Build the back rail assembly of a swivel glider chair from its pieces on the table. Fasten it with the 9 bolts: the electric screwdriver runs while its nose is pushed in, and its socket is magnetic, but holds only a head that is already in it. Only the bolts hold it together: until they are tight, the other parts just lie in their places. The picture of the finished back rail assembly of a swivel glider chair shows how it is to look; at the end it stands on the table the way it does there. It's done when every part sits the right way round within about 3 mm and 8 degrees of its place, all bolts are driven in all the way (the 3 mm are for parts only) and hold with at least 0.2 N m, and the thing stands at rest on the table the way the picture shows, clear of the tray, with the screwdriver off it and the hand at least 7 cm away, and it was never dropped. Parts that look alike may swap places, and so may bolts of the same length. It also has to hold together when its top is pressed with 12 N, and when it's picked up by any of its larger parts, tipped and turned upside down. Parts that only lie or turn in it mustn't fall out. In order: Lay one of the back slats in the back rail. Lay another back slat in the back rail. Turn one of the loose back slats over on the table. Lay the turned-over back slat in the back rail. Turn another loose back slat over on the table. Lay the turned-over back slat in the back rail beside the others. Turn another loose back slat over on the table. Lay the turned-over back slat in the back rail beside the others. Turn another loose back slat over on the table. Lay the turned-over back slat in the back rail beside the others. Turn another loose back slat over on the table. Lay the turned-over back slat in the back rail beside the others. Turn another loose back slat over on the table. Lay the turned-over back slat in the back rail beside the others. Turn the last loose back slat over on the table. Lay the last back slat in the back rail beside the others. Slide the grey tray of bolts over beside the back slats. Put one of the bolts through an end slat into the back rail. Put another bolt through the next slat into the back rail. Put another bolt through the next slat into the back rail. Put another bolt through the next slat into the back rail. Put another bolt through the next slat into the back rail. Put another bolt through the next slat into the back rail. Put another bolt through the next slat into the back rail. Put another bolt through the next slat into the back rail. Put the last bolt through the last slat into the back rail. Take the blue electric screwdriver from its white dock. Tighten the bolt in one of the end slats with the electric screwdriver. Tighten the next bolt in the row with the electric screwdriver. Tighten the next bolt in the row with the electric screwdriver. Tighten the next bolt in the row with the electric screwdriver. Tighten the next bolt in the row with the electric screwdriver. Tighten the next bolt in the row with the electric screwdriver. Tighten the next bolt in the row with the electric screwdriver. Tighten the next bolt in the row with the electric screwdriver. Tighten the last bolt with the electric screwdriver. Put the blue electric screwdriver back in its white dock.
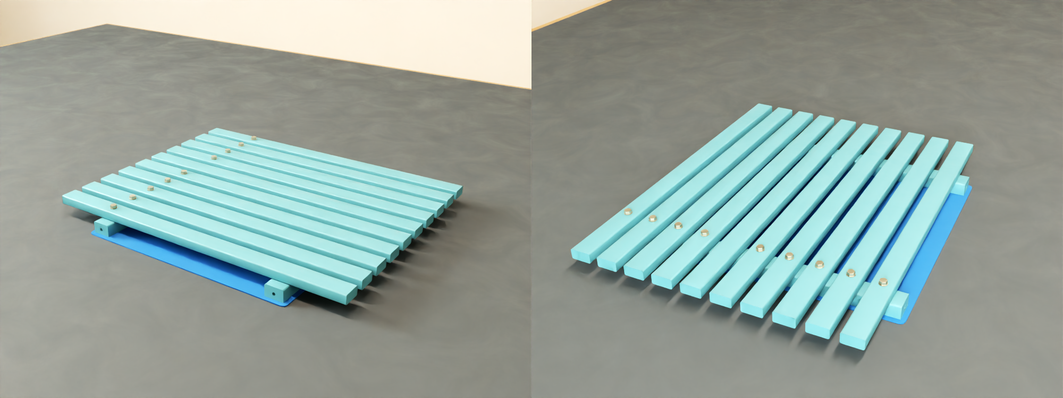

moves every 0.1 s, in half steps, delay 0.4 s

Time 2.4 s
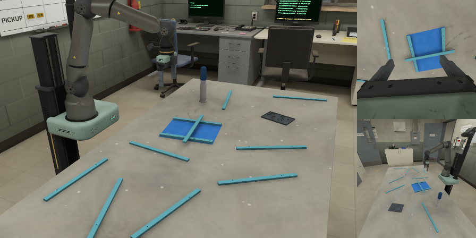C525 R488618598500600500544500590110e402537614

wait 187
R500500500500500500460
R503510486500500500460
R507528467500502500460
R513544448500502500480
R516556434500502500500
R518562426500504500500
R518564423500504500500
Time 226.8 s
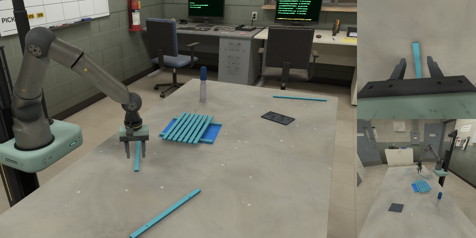C525 R457671526500600499400500493050e388553516

R495500600
R495500600
R494502595
R493504591
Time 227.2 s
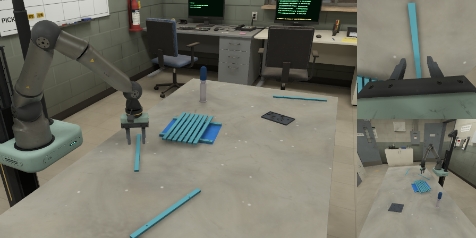C525 R455668549500600499400500493050e390550526

R494504574
R497504553
R499502527
R499500510
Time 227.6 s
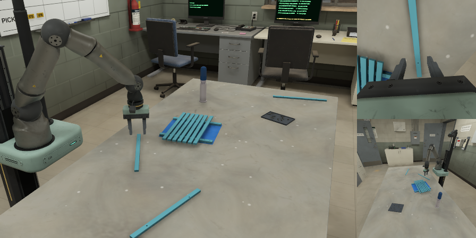C525 R453668571500600499400500493050e395550535

hold
hold
hold
hold
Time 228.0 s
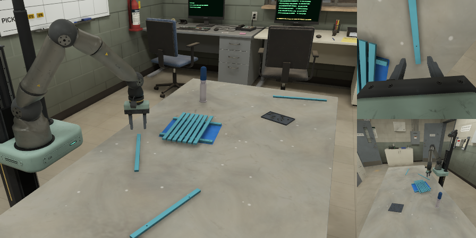C525 R453669583500600499400500493050e399551541

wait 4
R501502497
R501512483
R500526464
R500536450
R500542447
R501542461
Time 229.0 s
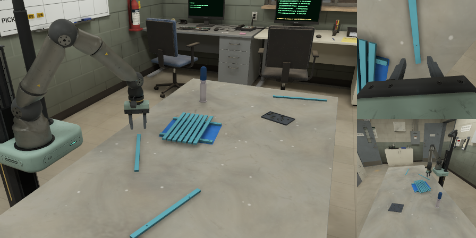C525 R453669583500600500400500493050e399551541

R501538483
R499526496
R502514499
R502506499
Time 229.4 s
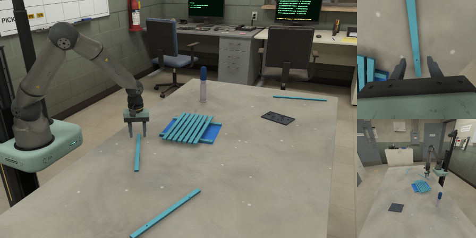C525 R453677573500600500400500493050e400554537

hold
hold
R500500500500500500461
hold
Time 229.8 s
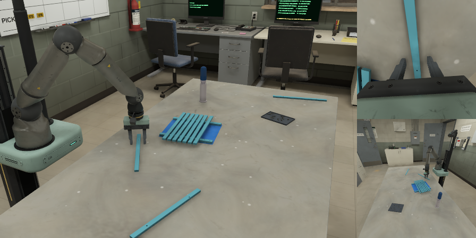C525 R453683571500600500400500493050e404556536

hold
hold
hold
hold
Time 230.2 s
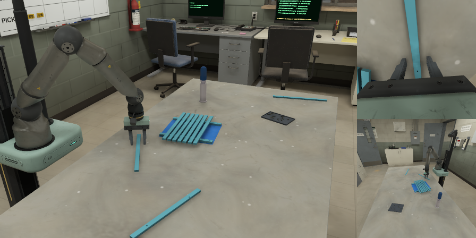C525 R453683571500600500400500493032e404557536

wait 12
R501492502
R501472502
R509454513500502500500
R525448541500506500500
R541456564501510502500
R549470578501512502500
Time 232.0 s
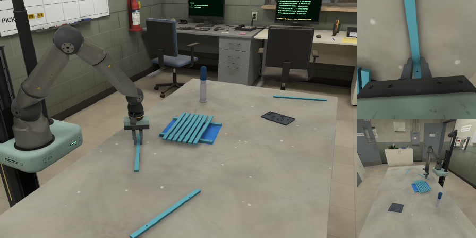C525 R453682571500600500400500493017e404556536

R554484584500514500500
R555492586501514497500
R554496584502514499500
R556498583500514500500
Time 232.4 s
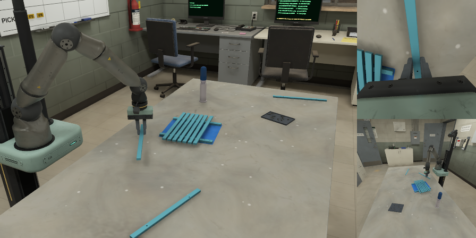C525 R458672579500600500400500497017e402555539

R557502585500514500500
R556504583501514497500
R554508581501512497500
R552510581502512499500
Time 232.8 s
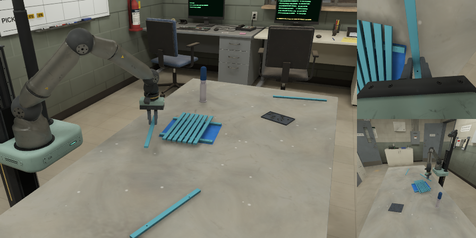C525 R470670598499600501400499508017e412562550

R547512574500512500500
R536510558499510498500
R523508538501506497500
R511504517
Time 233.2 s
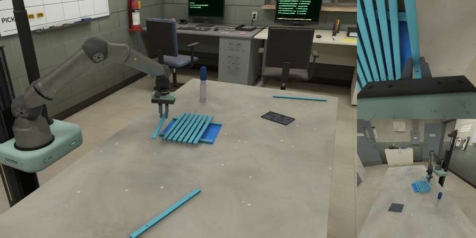C525 R483670617500600501402499518017e421573563

hold
R500498500500500500500
hold
hold
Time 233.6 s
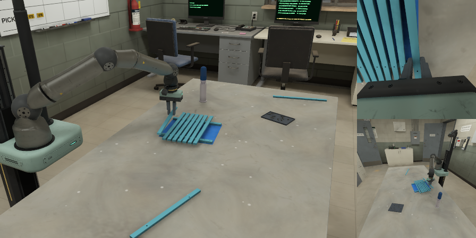C525 R491673630500600501403500526017e425584574

hold
hold
hold
hold
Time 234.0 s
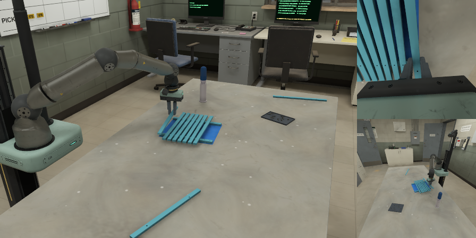C525 R491673630500600502403500526017e426585575

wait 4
R502504499
R501516497
R501528497
R501528497
R500522500
R500516500
R500510500
hold
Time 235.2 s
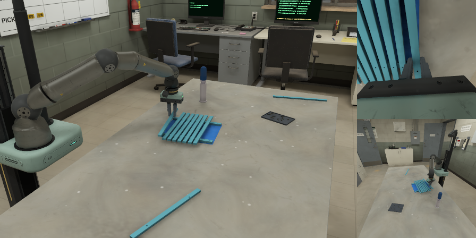C525 R491676630500600502403500526017e426586575

hold
hold
hold
hold
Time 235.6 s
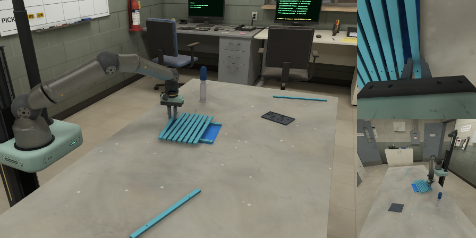C525 R491680630500600501403500526017e427588575

hold
hold
hold
hold
hold
hold
hold
hold
hold
R500502500
hold
R501502502
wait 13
R501502502502500499514
R501502502502500499508
hold
hold
hold
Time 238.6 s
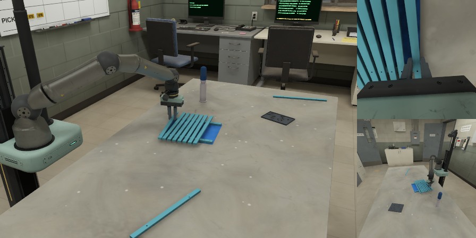C525 R491680630500600501403500526019e427588575

R499490498
R499478498
R508476497497504492500
R520484494493508483540
R517492496494506484540
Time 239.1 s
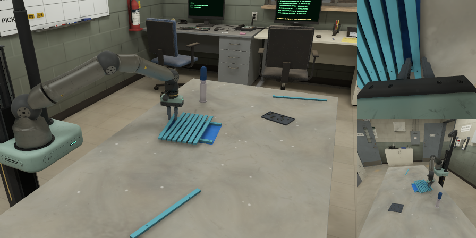C525 R492680630501600502403500526025e427588575

R506498498497502492534e499496498
R502500499
hold
R509500499497502492500
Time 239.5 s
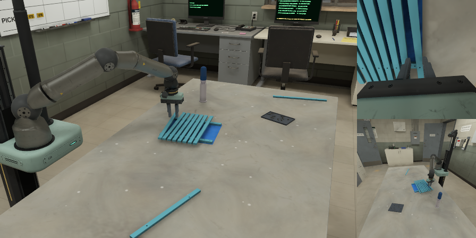C525 R493676629507600499404507529042e425584576

R521502496493506483500
R518506495494506484500
R508512497497504492500
R502510499
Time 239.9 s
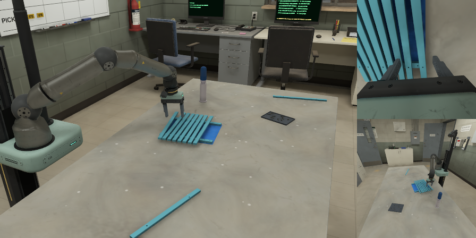C525 R494676629510599498405510530076e425584576

hold
hold
hold
hold
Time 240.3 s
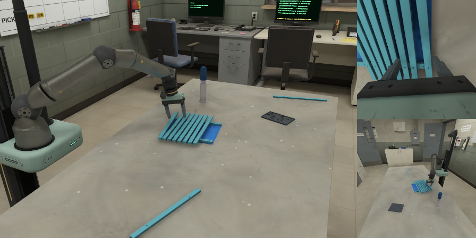C525 R498677628520598494408521533076e423583578

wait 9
R500502500500500500486
hold
hold
hold
R500500500500500500492
hold
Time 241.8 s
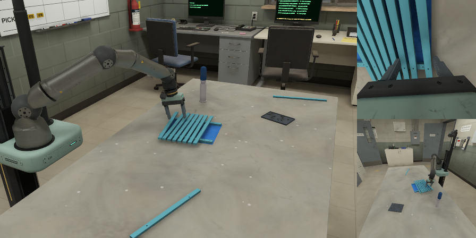C525 R498678628520598494408521533065e424583578

R500500500500500500495
hold
R500500500500500500497
hold
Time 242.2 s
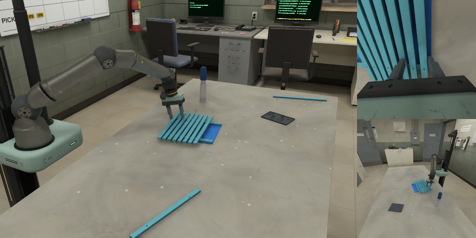C525 R498678628520598494408521533054e424583579

hold
hold
hold
hold
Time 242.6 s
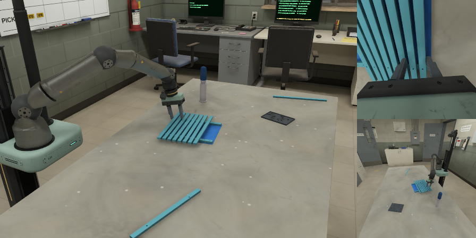C525 R498678628520598494408521533046e424583579

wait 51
R497492499500500500504
R491472497498502501500
R487462484498508501500
R487470458497522502500
R487484434494532506500
R487490427494536506500
R486494425494536506500
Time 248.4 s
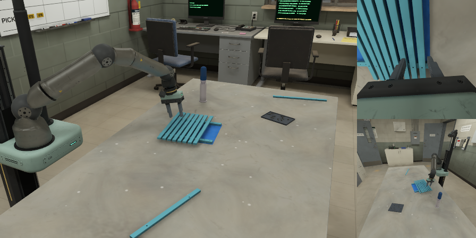C525 R496674627519598493408521534050e423581578

R486494425493536507500
R485494428496536508500
R485494428496536508500
R485496428496536508500
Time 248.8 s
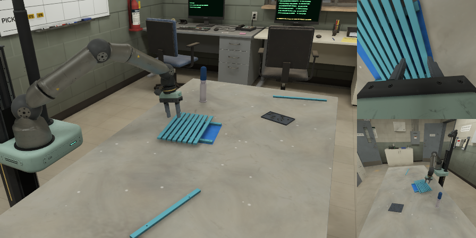C525 R493670613513598485418519555050e420575574

R485496428497536509500
R483496427498536508500
R483498427498536508500
R484498429498536508500
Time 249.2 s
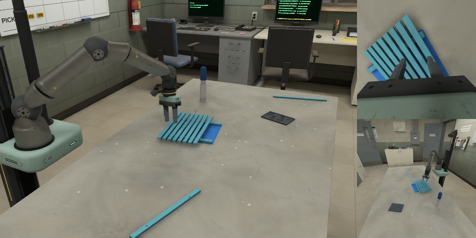C525 R490669597502598479436517575050e419572569

R487498430498536508500
R485498431498536508500
R485498431499536510500
R487498430501536509500
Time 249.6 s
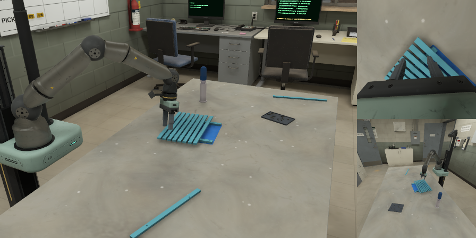C525 R486668581490597479458515590050e418570563

R488498431503536508500
R486498432501536509500
R486500432501536509500
R487502434503536508500
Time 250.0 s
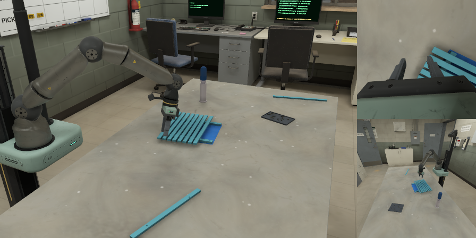C525 R483668565478596483484513598050e418569556

R486502432504536507500
R487500434504536507500
R487498434504536507500
R487500434504536507500
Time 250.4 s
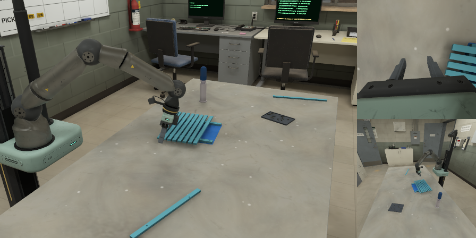C525 R480668550469595492511512599050e419570547

R487500434504536507500
R488498436506536506500
R490500435506536506500
R490500435506536506500e493518447
